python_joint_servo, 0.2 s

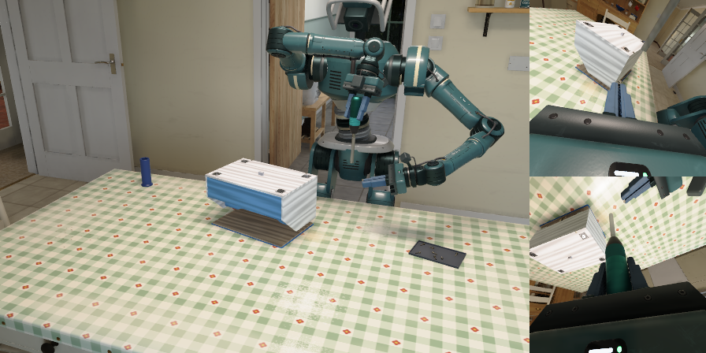R joints 112 0 -92 95 -91 98 -65, 423 55 399, 40 -17 -90, 38 93 -1, 34. L joints 29 52 -54 95 -43 48 -83, 424 109 181, 9 -96 -25, -97 -14 19, 2. Torso joints 468. Base. Camera 1869 270 757, -88 -31 -36, -33 94 0
right.servo_j([1.955, 0.005, -1.614, 1.652, -1.594, 1.704, -1.142])
right.gripper.move(0.034)
left.servo_j([0.503, 0.907, -0.935, 1.658, -0.753, 0.841, -1.449])
left.gripper.move(0.002)
torso.move(0.468)
base.move(0.000, 0.000, 0.000)

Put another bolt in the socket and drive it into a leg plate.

right.servo_j([1.939, -0.042, -1.628, 1.609, -1.621, 1.679, -1.159])
right.gripper.move(0.001)
left.servo_j([0.467, 0.877, -0.897, 1.675, -0.715, 0.843, -1.616])
left.gripper.move(0.004)
torso.move(0.470)
